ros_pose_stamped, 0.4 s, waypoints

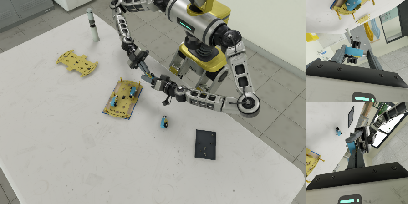R 340 -18 934, 16 97 -17, -59 23 77, 2. L 351 5 921, 14 -97 -19, 80 0 61, 63. Base. Camera 858 651 1822, -38 -46 -80, -76 65 -1
right_pose: {position: {x: 0.3401, y: -0.0184, z: 0.9342}, orientation: {x: -0.190, y: 0.741, z: 0.589, w: 0.261}}
right_gripper: {position: 0.0022}
left_pose: {position: {x: 0.3508, y: 0.0048, z: 0.9212}, orientation: {x: 0.668, y: 0.385, z: -0.238, w: 0.591}}
left_gripper: {position: 0.0633}
base: {forward: 0.0000, left: 0.0000, turn_left: 0.000}

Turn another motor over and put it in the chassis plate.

right_pose: {position: {x: 0.3397, y: -0.0183, z: 0.9345}, orientation: {x: -0.191, y: 0.740, z: 0.589, w: 0.261}}
right_gripper: {position: 0.0002}
left_pose: {position: {x: 0.3509, y: 0.0063, z: 0.9211}, orientation: {x: 0.668, y: 0.386, z: -0.238, w: 0.590}}
left_gripper: {position: 0.0833}
